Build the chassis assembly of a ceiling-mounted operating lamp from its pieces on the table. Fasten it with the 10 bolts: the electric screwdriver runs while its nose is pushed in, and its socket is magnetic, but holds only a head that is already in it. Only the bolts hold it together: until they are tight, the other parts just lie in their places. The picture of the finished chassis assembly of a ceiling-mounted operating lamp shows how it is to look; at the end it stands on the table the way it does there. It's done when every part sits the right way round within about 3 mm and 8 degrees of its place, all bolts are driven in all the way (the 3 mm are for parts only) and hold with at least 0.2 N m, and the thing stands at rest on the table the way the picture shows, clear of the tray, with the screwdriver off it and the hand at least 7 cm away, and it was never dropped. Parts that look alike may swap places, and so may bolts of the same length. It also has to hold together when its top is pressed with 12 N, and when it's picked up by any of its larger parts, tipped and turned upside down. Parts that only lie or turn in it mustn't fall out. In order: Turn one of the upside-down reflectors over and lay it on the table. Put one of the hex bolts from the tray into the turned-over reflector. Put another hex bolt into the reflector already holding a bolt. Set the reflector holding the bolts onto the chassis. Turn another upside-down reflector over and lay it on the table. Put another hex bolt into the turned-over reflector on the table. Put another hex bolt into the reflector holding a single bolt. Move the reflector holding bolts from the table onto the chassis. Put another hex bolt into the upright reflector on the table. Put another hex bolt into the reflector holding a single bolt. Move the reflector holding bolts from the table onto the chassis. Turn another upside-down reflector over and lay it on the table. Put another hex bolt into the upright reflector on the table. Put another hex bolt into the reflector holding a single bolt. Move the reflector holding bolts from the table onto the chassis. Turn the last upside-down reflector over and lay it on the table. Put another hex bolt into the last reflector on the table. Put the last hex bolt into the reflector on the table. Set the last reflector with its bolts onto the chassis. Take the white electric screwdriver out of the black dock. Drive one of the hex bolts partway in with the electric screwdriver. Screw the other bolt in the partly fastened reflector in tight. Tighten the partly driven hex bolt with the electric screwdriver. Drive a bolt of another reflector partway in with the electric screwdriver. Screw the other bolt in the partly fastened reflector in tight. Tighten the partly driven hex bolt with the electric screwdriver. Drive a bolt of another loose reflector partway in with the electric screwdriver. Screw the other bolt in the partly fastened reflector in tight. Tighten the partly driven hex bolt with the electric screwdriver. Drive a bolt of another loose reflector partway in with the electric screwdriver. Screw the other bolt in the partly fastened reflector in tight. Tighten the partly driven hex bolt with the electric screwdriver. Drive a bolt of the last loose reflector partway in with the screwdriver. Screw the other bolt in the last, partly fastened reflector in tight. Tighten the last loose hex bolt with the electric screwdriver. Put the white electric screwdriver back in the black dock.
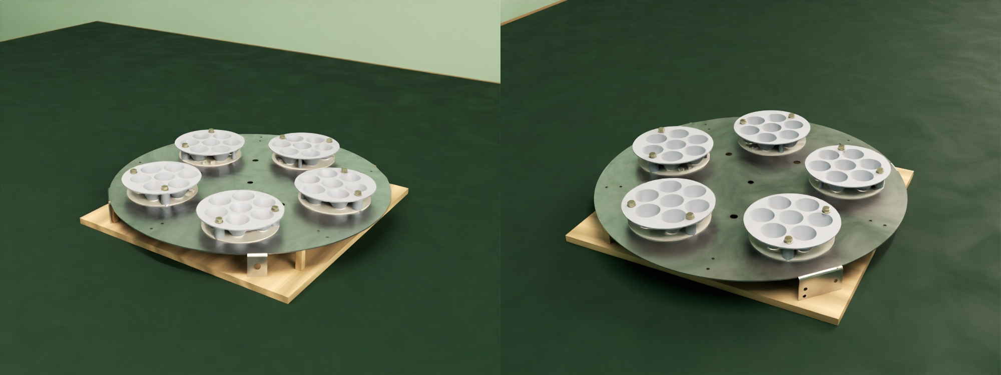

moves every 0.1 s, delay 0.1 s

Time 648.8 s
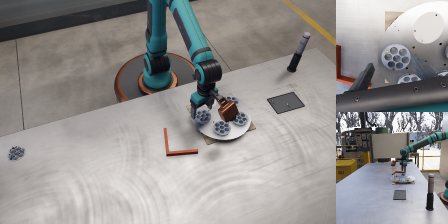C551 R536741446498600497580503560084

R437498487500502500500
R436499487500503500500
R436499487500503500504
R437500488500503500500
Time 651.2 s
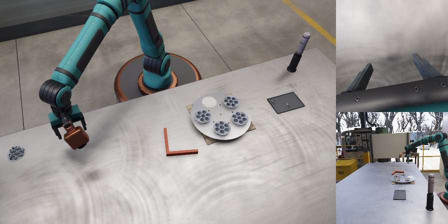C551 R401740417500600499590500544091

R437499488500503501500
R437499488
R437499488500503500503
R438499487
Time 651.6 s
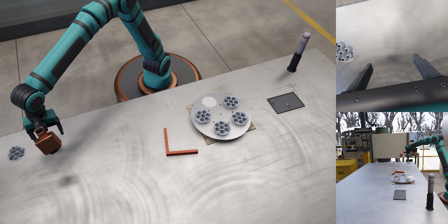C551 R378741412500600499591501541091

R438499487500503500496
R442500488
R446501490500502501500
R456506492500502501500
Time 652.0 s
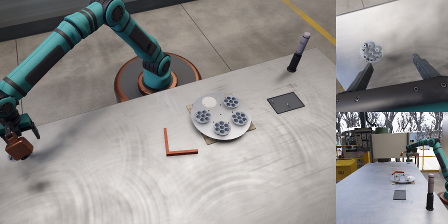C551 R356741408501600499592500538090

R467511494
R481514496
R491513499
R498508500
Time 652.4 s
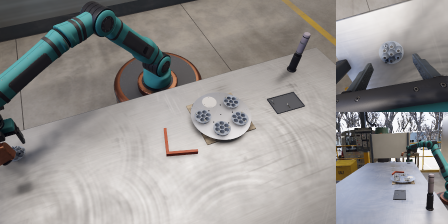C551 R345745405500600499593500537090

hold
hold
hold
hold
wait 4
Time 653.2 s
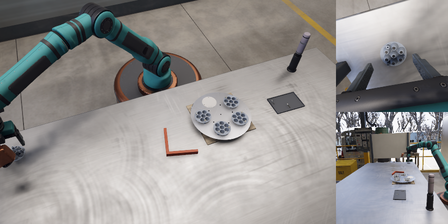C551 R344747405500600499593500537090

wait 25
R501501501500500500496
R502507501
R503515501
R504522501
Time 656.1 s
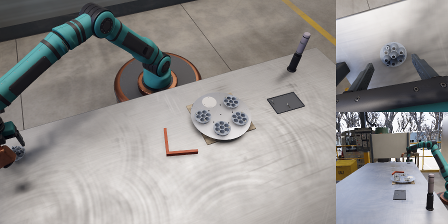C551 R345750405500600499593500537086

R503524501
R502518501
R501511501500500500503
hold
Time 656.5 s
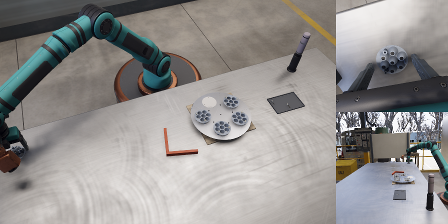C551 R345757405500600500593500537089

R501500501500500500495
hold
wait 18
R501499501
R501501501
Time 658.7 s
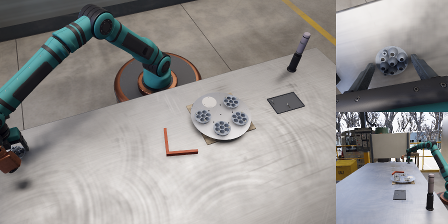C551 R345758405500600500593500537084

R501504500
R501505500
R501506501
R500507501
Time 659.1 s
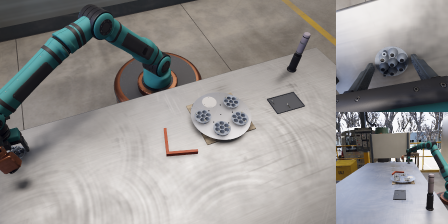C551 R345759405500600500593500537084

R500506501
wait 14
R500506501499500501492
hold
hold
R499506500
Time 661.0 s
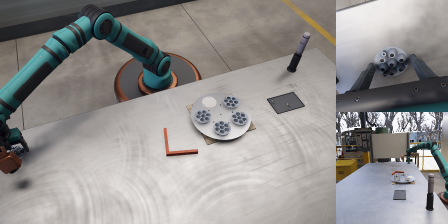C551 R346759405500600500593500537078

R499506500499500501493
hold
hold
hold
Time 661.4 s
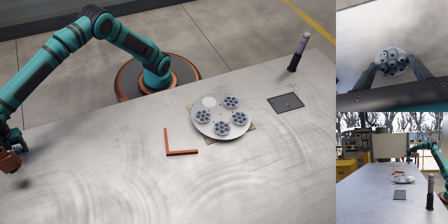C551 R346759405500600500593500536074

R499506500500500501495
hold
hold
hold
hold
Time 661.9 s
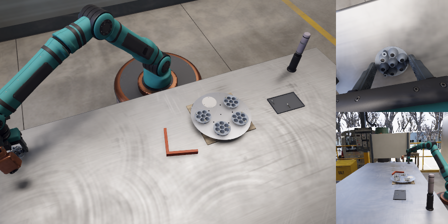C551 R345759405500600500593500536074

hold
hold
hold
hold
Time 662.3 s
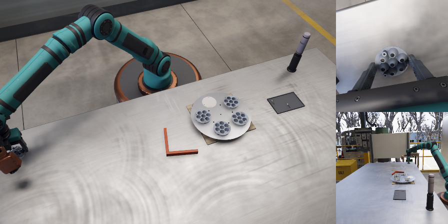C551 R345759405500600500593500537074

hold
hold
hold
hold
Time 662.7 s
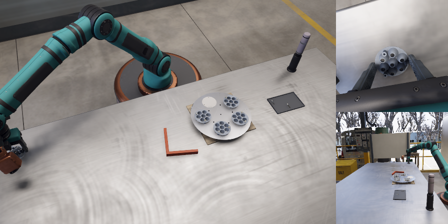C551 R345759405500600500593500536074

hold
hold
hold
hold
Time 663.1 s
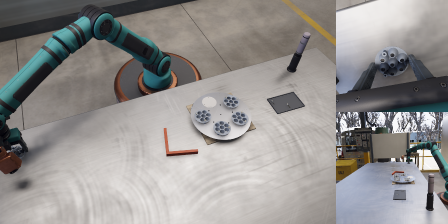C551 R345759405500600500593500537074

hold
hold
hold
hold
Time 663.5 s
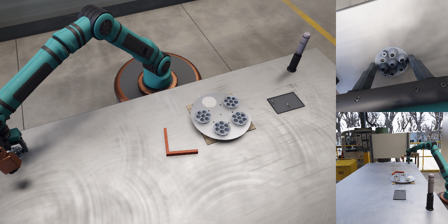C551 R345759405500600500593500536074

hold
hold
hold
hold
hold
